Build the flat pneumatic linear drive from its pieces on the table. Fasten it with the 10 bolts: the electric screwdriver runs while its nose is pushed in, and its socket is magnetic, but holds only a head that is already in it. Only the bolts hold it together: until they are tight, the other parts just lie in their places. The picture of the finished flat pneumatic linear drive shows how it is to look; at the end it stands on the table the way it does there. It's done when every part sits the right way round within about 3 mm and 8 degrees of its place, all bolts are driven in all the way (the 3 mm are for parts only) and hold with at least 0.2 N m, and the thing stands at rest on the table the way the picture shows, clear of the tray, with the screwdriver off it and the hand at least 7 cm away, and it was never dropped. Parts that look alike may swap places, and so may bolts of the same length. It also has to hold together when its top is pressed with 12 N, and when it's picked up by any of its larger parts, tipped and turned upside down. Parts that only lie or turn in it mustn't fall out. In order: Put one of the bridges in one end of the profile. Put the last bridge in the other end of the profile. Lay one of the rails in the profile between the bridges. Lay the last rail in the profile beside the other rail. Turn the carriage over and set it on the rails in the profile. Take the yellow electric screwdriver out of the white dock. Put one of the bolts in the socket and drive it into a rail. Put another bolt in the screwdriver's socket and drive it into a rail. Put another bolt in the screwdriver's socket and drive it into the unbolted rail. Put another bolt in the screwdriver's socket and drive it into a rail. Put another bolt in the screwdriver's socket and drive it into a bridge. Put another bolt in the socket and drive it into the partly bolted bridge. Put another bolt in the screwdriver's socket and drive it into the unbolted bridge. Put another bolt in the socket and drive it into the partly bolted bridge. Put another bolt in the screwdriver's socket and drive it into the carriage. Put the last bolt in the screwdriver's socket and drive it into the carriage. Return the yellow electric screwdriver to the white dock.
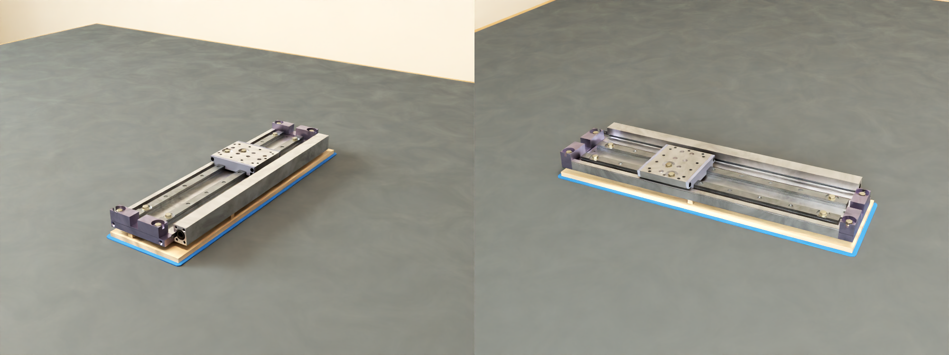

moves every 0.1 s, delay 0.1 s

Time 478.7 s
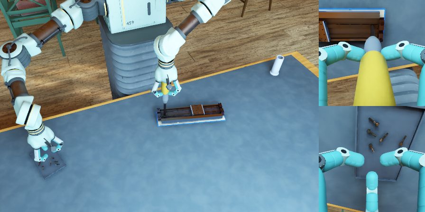C547 R388737410500600500405500470025t500480632i518510633m482510632e360661473 L506704463500600498419498441024t500522632i516491632m483492632e556609501

R501519501499501500500t500505498i493496496m506496496
R500520501t500507496i490494493m510494493
R500515501t500499501i501501501m499501501 L500503502
R500510501m496503504
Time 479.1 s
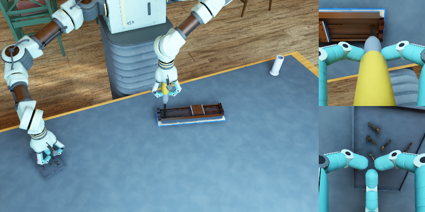C547 R388744410500600499404500471008t500486630i510506628m490506628e362664473 L506705463499600498419498441024t500522632i516491632m484491632e556610501

R500505501
L501504502
R500501502500500500500
hold
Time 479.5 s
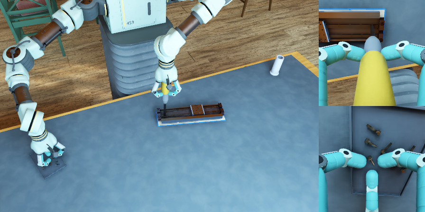C547 R388745410500600499404500471019t500483632i515509632m485509632e362665473 L507705464499600498419498441024t500523632i516491632m484492632e556610501

L500503501
Rt500501502i498499501m501499501
Rt500504501i496498500m504498500
Rt500504501i496497500m504497500 L500504501
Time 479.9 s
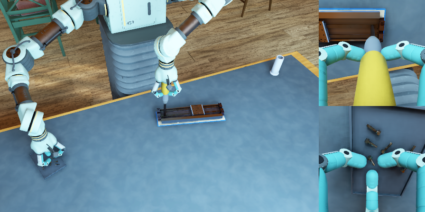C547 R388745410501600499404500471017t500483632i515509633m486509632e362665473 L507705464499600498419498441024t500523632i516491632m484492632e556610501

Rt500504500i496497500m504497500
Rt500504500i496498500m504498500
R501499501t500504501i496498501m504498501
R501496502t500504501i496498501m504498501
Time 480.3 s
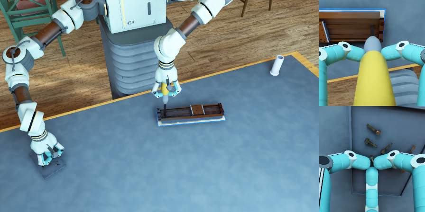C547 R388746410500600499404500471005t500489632i509505632m491505632e362665473 L506705463499600498419498441024t500522632i516491632m484492632e556610501

R501489502t500504500i496498500m504498500
R500482501m502498500
R500478501t500504497i495497496m505497496
R501480501
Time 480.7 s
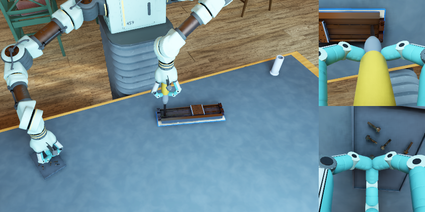C547 R388742410500600499404500471000t500492633i507504633m493504633e361664473 L506705463500600498419499441024t500522632i516491632m484491632e556610501

R501486502t500504497i494497496m506497496 L500504502
hold
hold
hold
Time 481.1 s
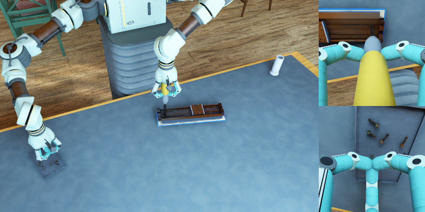C547 R388738410500600499404500471000t500492633i507504633m493504633e360661473 L506706463500600498419498441024t500522632i516491632m484491632e556610501

hold
hold
hold
L500504502i484517483m520505486
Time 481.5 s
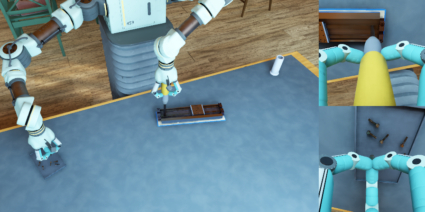C547 R388738410500600499404500471000t500492633i507504633m493504633e360661473 L507706463500600498420498440024t500522632i513487632m481495632e556610501

Li486521483m521502487
Li487523482m522501487
Li486520484
hold
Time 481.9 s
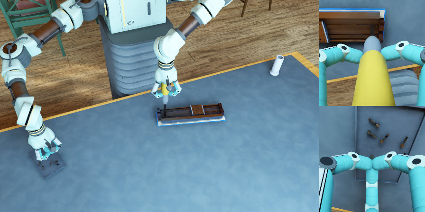C547 R388738410500600499404500471000t500492633i507504633m493504633e360661473 L506706464500600498420498441024t500522632i515487632m483494632e556610501

hold
Lm519504488
hold
Li485520484
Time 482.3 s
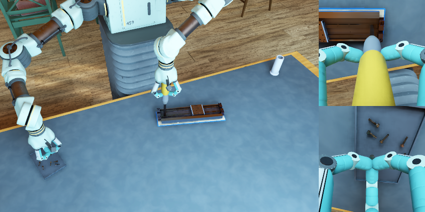C547 R388738410500600499404500471000t500492633i507504633m493504633e360661473 L506706464499600498419498441024t500522632i516488632m484493632e556610501

Lm518504488
Lm518503488e503509498
hold
hold
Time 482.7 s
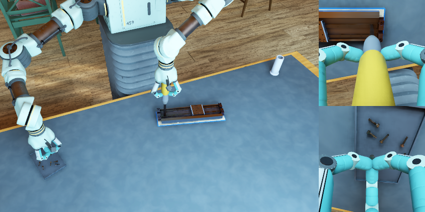C547 R388738410500600499404500471000t500492633i507504633m493504633e360661473 L506706464499600499419498441024t500522632i516488632m484492632e556611501

hold
hold
Li484520483
Lm518503488
hold
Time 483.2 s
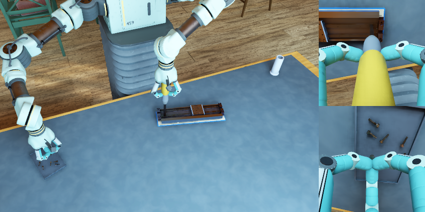C547 R388738410500600499404500471000t500492633i507504633m493504633e360661473 L506706464499600499419498441024t500522632i517488632m484492632e557612501

Li484521483
hold
Lm517503489
hold
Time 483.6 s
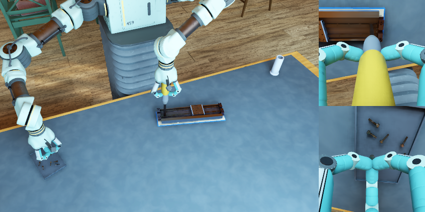C547 R388738410500600499404500471000t500492633i507504633m493504633e360661473 L506706464499600499419498441024t500522632i517489632m485492632e557612501

hold
R501497501 L502503501i484521483
R503494501500499499500 L501502501
R508490503500498498500 L501500501m517502489
R517487505500495495500 L501496500
R529487508500491491500 L502489500
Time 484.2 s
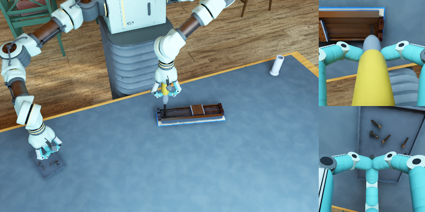C547 R389736410502600500405502469000t500492633i507504633m493504633e360661473 L506705464499600499419498441024t500522632i517489632m485491632e557612501

R541490512500488488500 L502480499498501501500
R550494514500486485500 L503471497497502503500t500485489
R555496516499485484500 L504468494496504506500m514504490
R555498516498484483500 L507475491495507510500
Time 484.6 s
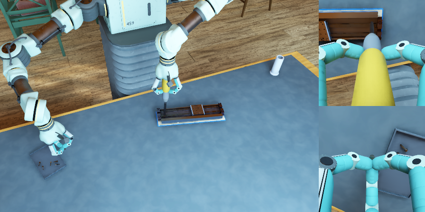C547 R405733414517599501412516455000t500492633i507504633m493504633e360661474 L507698463497600497419496442024t500523632i520492633m488489631e558608503

R555499516497484483500 L510486484493510516500i481517483m512506491
R554499515497484483500 L514495479492513520500
R555499514496485482500 L516502476491514523500m511506491
R555498513495485482500 L516503475490514524500
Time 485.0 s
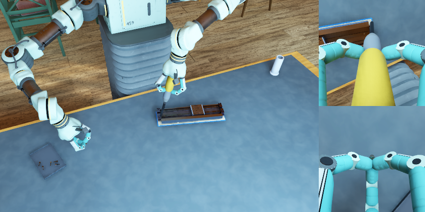C547 R425733419537593503428531438000t500492633i507504633m493504633e361665473 L510694456476597491415475455024t500523632i520492633m488490632e570612508

R555499514495486482500 L515504475490514524500i480517482
R555499515494486483500 L515504475490515524500
R555499516493486482500 L514506475490515524500
R555500516492487482500 L512508476490514523500i480516482m510506491
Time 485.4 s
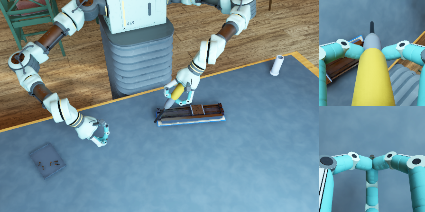C547 R446733424556583506448540424000t500492633i507504633m493504633e365671472 L514696446446583488420445475024t500523632i520492633m488490632e583630512

R554501515491488482500 L504512479491512520500m510507492
R550503514491489483500 L494516483493509515500
R542506513492491486500 L483519488496506509500
R532508510494493489500 L478519493497503505500i480517482
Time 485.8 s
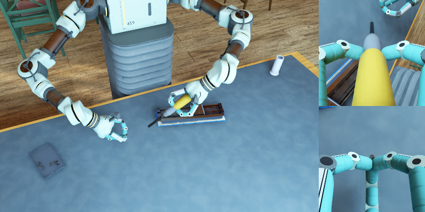C547 R466734429571570507470540413000t500492633i507504633m493504633e371680471 L514701438427567490433426491024t500523632i519491633m487490632e583648510

R520508507497496493500 L480515497t501484488
R511506505498498496500 L487510500m510507492
L494504501
L498500502500500500500
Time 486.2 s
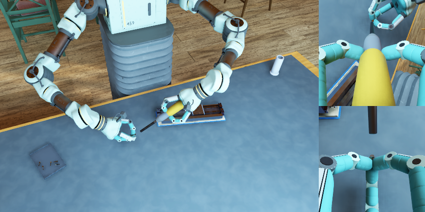C547 R473737431576564508477538410000t500492633i507504633m493504633e376686472 L508706436425565490435424494024t500523632i519491633m487491632e578655507

Li480517481m510507492
hold
hold
Lm509507492
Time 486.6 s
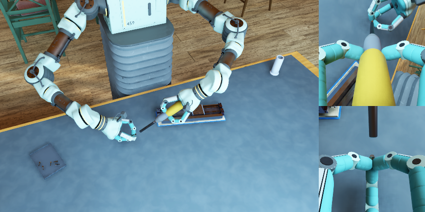C547 R473737431577564508478538410000t500492633i507504633m493504633e376687472 L507707436425565490435424493024t500523632i519491633m487491632e578655507

hold
Li479517481
hold
hold
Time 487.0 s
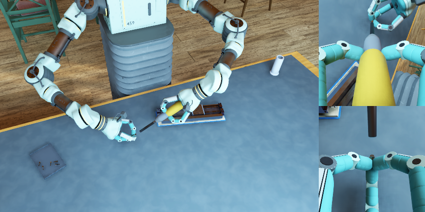C547 R473737431577564508478538410000t500492633i507504633m493504633e376687472 L507707436425565490435424493024t500523632i518490632m486491632e578655507

hold
Li481518481
hold
Lm510507493
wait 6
Li480518480
R503497501
R506494501
R510490501
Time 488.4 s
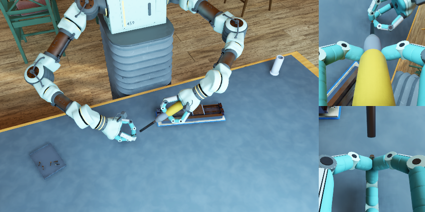C547 R474737431577564508477538410000t500492633i507504633m493504633e376687472 L507707436425565490435424493024t500523632i518490632m486491632e578655507

R511488501
R510489501 Li481518480
R507491502
R505493502
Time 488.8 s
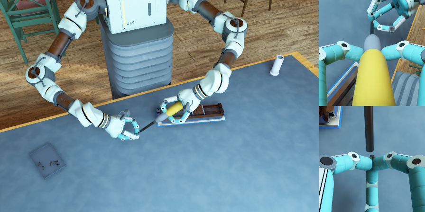C547 R477733431577564508478538410000t500492633i507504633m493504633e377686470 L507707436425565490435424493024t500523632i518490632m486491632e578655507

R503495502
R502496501
R502497502
R502498502 Lt501484489
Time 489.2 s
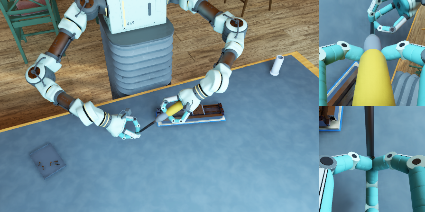C547 R478732431576564508477538410000t500492633i507504633m493504633e378685470 L507707436425565490435424493024t500523632i518490632m486491632e578655507

R502499503 Lm509506494
R502499502i495496496
R502499502
R502498501499499502500
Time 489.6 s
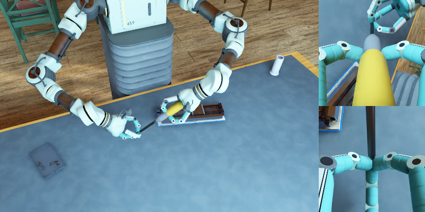C547 R478732431577564508478538410000t500493633i506504633m493504633e378686470 L507707436425565490435424493024t500523632i518490632m486491632e578655507

R501497501498499507500
R501496501497498512500 L500498502503498500500i481518481
R501495501496498514500 L500498502508493501500
R501495501496498515500 L500498502515488502500
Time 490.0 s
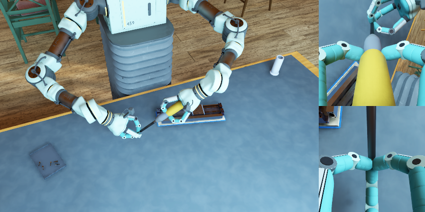C547 R478732431570571508476534409000t500493633i506504633m493504633e379683468 L507707436425565490436424491024t500523632i518490632m486491632e578655507

R501495501496498515500 L499498503520483503500i481519480
R501495501496499513500 L499498503523480504500
R501495501 L499498503525478504500
R501496501499500503500 L499498503526477504500i482518481e497493497
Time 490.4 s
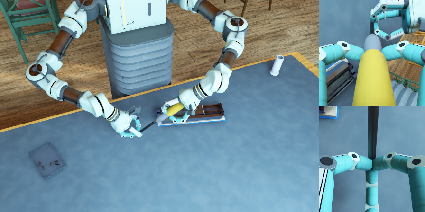C547 R478732431557582505473525407000t500493633i506504633m493504633e383677463 L507707436424564490444428459024t500523632i518490632m486491632e578654507

L499497502527477504500t501485489i481518481
L499497502527477504500
R500498502 L499499502527477504500t501484489i481518480
L499499501527477504500i480518480
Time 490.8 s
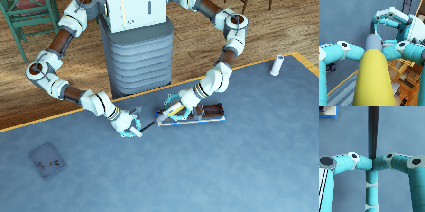C547 R478731431556583505472524407000t500493633i506504633m493504633e384676462 L507706437424564489465446423024t500523632i518491632m486491632e578651507

L499498501527477504500
R501497502 L499498501527477504500
R502497502 L499497501526477504500
L499497501526477503500i481518480
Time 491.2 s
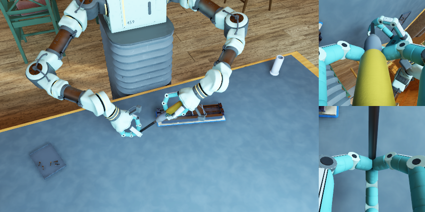C547 R478731431556583505472524407000t500492633i506504633m493504633e384676463 L507706436424564489493475403024t500523632i518491632m486492632e578649507

R502497501 L499498501525478503500
L498498501524479503500
R502496501 L499499501523480503500m508506494
L499498501520483503500i481519480
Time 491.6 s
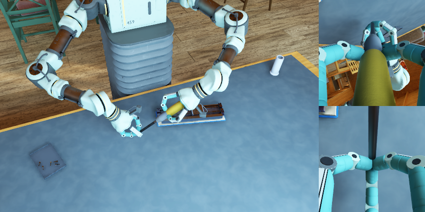C547 R478731431556583505472524407000t500492633i506504633m493504633e384676462 L507706436424564488521507402024t500523632i518491632m486492632e578647506

R503495502 L499499501515486502500
L499499502510491501500
L499500502505495500500
hold
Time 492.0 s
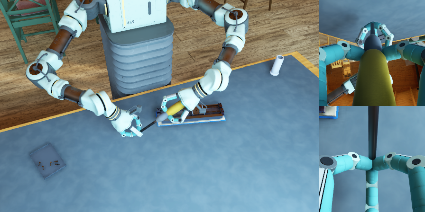C547 R479731431556583505472524407000t500492633i506504633m493504633e384676462 L507705436424564488536525410024t500523632i518491632m486492632e577645506

L499500502500500500500
hold
hold
hold
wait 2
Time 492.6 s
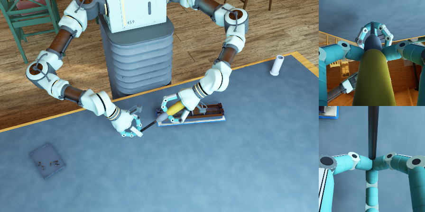C547 R479731431556583505472524407000t500493633i506504633m493504633e384676462 L507705436424564488537527411024t500523632i518491632m486492632e577645506

R502496501
hold
R501497501
Ri496497496m505497496
R499498501t500503498i497497497m504497497
R498500501t500502498i497498497 Lm508506495
R495502501i498498498m503498498 Li481519479
R492504501
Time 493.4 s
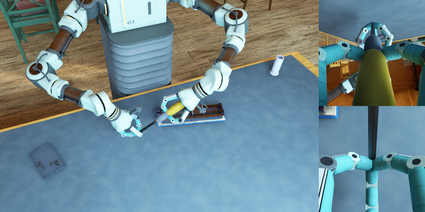C547 R478731431556583505472524407000t500493633i506504633m492504633e384676462 L507705436424564488536527411024t500523632i518491632m485492632e577645506

R489507500t500502499i498499498 L500498501
R488508500
R489508500
R494506501i498499499m502499499 Li481518480
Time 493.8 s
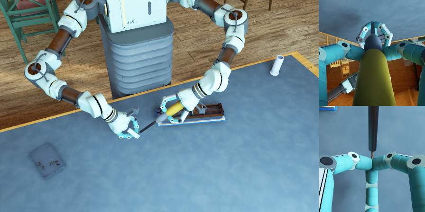C547 R475734430556583505472524407000t500492633i507504633m493504633e382676464 L506706436424564488536526411024t500524632i518491632m485492632e577645505

hold
R500500502t500501499
R500498502
hold
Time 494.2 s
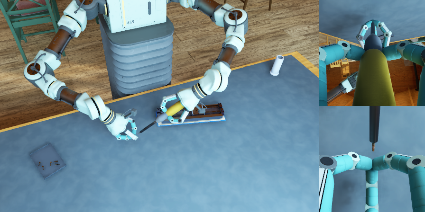C547 R473736430556583505472525407000t500492633i506504633m493504633e381677465 L507706436424564488536526411024t500524632i518491632m485492632e577645505

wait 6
Ri499499499
Lm508507495
hold
Li480518479
hold
hold
hold
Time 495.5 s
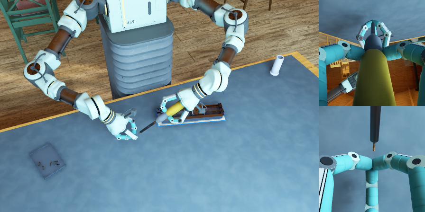C547 R473736430556583505472524407000t500492633i507504633m493504633e381677465 L507706436424564488536526411024t500524632i518491632m485492632e577645505

hold
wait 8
R499498501t500504498i496497497m505497497 L502497502
R496494499t500509494i489493491m512493491 L505494503499500499500
R490490497501502501500t500514489i482490483m518490483 L508490505498501498500
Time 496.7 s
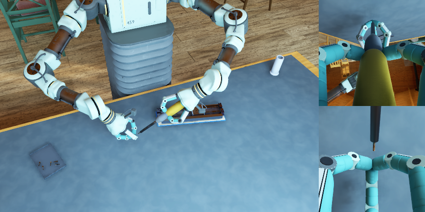C547 R473736430556583505472525407000t500492633i507504633m493504633e381677465 L507706436424564488536526411024t500524632i518491632m485492632e577645505

R483486494505508502500t500517486i479487478m522488478 L509486508494504495500
R476486492509515503500t500513490i483490484m518490483 L508484511490507491500
R471490490515525505500t500514488i482489482m519489481 L503485514485512486500
R468494489520533507500t500514489m519489482 L497487517482515482500
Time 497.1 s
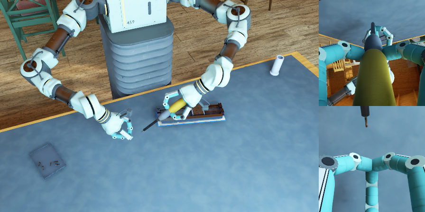C547 R468732428555583505464529411000t500494632i505503632m494503632e377674465 L509702438427568487534518408024t500524632i518491632m485492632e580640508

R468498489523540508500t500509493i488493489m513493488 L493489519481518480500
R469499488523543509500t500500498i498499497m503499497 L492490519481519479500
R469500488523544509500t500495500i504502500m497502500 L491491519481520478500i481518480
R469500487522544509500t500494501i505503501m496503501 L491490519482521478500
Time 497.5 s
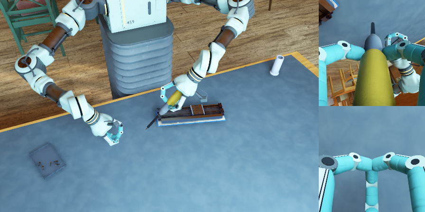C547 R456731424549587504427543447000t500494632i505503632m494503632e373671467 L508699443442580483515490402024t500524632i518491632m485492632e579627509

R470500489522545508500m497502500 L491490520484522478500
R471501490521546508500t500497501i503502501m497502501 L491490520486523477500i480518479
R470500490520547508500m498501500 L491491519488523477500
R469500490519547509500t500498500i502501500m498501500 L491491519489524477500
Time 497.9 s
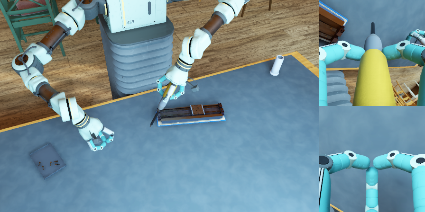C547 R444732419542591503409542508007t500488633i510506633m490506633e371670468 L505697450461589479482470406024t500524632i518491632m485492632e571611509

R469499490518547509500 L491491519491524477500i481518480m508506494e457462497
R470499490517547508500 L491491520492524476500
R470499489515547508500t500499500i501501500 L491492519494524476500
R469499489514548508500t500498500i502501500m498501500 L492494518495523477500
